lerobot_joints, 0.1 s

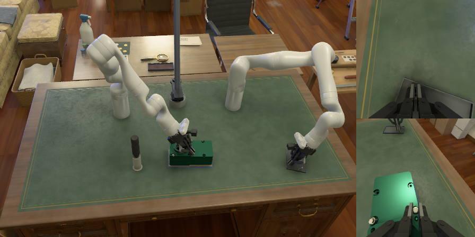R joints -3 40 -41 115 10 6 37, 470 5 120, 19 54 -82, 95 -33 0, 9. L joints -57 63 -48 83 27 59 101, 522 520 31, -1 -34 -94, -100 3 0, 4. Camera 1457 -208 1349, -70 10 -71, 12 99 2
{"right_j1.pos": -2.7, "right_j2.pos": 40.2, "right_j3.pos": -41.3, "right_j4.pos": 115.2, "right_j5.pos": 9.8, "right_j6.pos": 6.3, "right_j7.pos": 36.6, "right_grip.pos": 11, "left_j1.pos": -56.7, "left_j2.pos": 62.5, "left_j3.pos": -47.7, "left_j4.pos": 82.6, "left_j5.pos": 27.4, "left_j6.pos": 59.3, "left_j7.pos": 100.7, "left_grip.pos": 4}

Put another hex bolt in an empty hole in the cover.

{"right_j1.pos": -2.7, "right_j2.pos": 40.2, "right_j3.pos": -41.3, "right_j4.pos": 115.2, "right_j5.pos": 9.8, "right_j6.pos": 6.3, "right_j7.pos": 36.6, "right_grip.pos": 28, "left_j1.pos": -56.7, "left_j2.pos": 62.5, "left_j3.pos": -47.7, "left_j4.pos": 82.6, "left_j5.pos": 27.4, "left_j6.pos": 59.3, "left_j7.pos": 100.7, "left_grip.pos": 0}
